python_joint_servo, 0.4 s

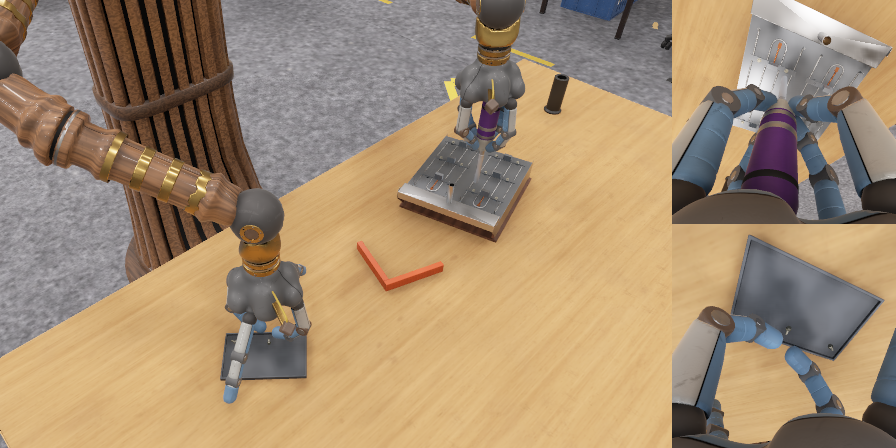R joints 45 82 -116 83 84 -63 -164, 721 -307 783, -1 0 -100, -90 -44 1, 12, tips 0 -16 163, 146 0 157, 0 16 163, -146 0 158. L joints 43 65 -77 92 61 -103 124, 745 251 951, 4 5 -100, -15 -99 -5, 17, tips 0 20 177, 24 1 178, 2 -17 176, -15 1 177. Torso joints 366. Base. Camera 1260 -660 1630, -53 51 -68, 69 72 0
right.servo_j([0.779, 1.425, -2.029, 1.453, 1.470, -1.099, -2.863])
right.gripper.move(0.012)
right.move_thumb(0.000, -0.016, 0.163)
right.move_index(0.146, 0.000, 0.157)
right.move_middle(0.000, 0.016, 0.163)
right.move_ring(-0.146, 0.000, 0.158)
left.servo_j([0.749, 1.132, -1.341, 1.611, 1.063, -1.796, 2.165])
left.gripper.move(0.017)
left.move_thumb(0.000, 0.020, 0.177)
left.move_index(0.024, 0.001, 0.178)
left.move_middle(0.002, -0.017, 0.176)
left.move_ring(-0.015, 0.001, 0.177)
torso.move(0.366)
base.move(0.000, 0.000, 0.000)

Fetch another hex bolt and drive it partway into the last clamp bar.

right.servo_j([0.772, 1.398, -2.038, 1.419, 1.448, -1.085, -2.857])
right.gripper.move(0.013)
right.move_thumb(0.000, -0.017, 0.163)
right.move_middle(0.000, 0.017, 0.163)
right.move_ring(-0.145, 0.000, 0.158)
left.servo_j([0.750, 1.133, -1.340, 1.613, 1.063, -1.797, 2.166])
left.gripper.move(0.002)
left.move_thumb(0.003, 0.002, 0.165)
left.move_index(-0.013, 0.007, 0.152)
left.move_middle(0.009, 0.000, 0.165)
left.move_ring(-0.007, 0.000, 0.173)
